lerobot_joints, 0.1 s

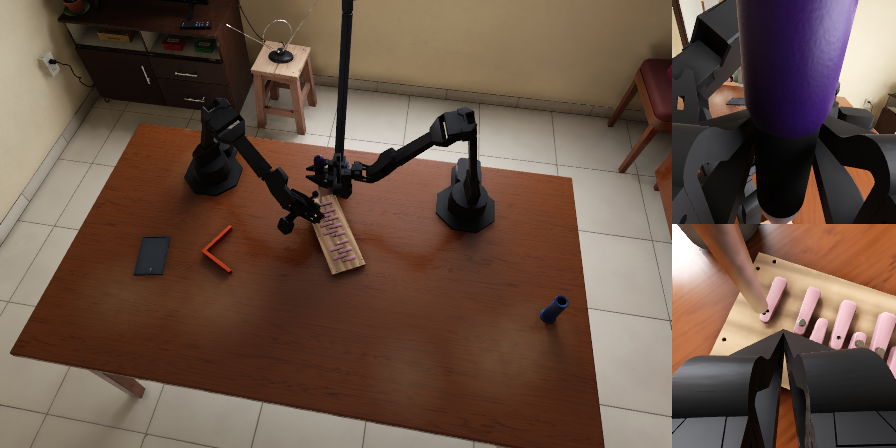R joints 59 24 102 42 59 71, 181 -43 37, -47 34 -82, 59 81 0, 0. L joints 80 14 121 -1 -45 1, 155 -69 197, 16 -99 1, -99 -16 0, 29. Camera 1114 200 1395, -54 -10 -83, -18 98 -1
{"right_j1.pos": 58.9, "right_j2.pos": 23.7, "right_j3.pos": 102.1, "right_j4.pos": 42.1, "right_j5.pos": 58.9, "right_j6.pos": 71.1, "right_grip.pos": 0, "left_j1.pos": 79.6, "left_j2.pos": 13.7, "left_j3.pos": 120.7, "left_j4.pos": -1.5, "left_j5.pos": -44.7, "left_j6.pos": 0.9, "left_grip.pos": 44}

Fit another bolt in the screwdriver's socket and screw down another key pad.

{"right_j1.pos": 58.9, "right_j2.pos": 24.0, "right_j3.pos": 102.1, "right_j4.pos": 42.3, "right_j5.pos": 58.5, "right_j6.pos": 70.7, "right_grip.pos": 0, "left_j1.pos": 79.8, "left_j2.pos": 13.8, "left_j3.pos": 121.2, "left_j4.pos": -1.3, "left_j5.pos": -45.4, "left_j6.pos": 0.8, "left_grip.pos": 29}
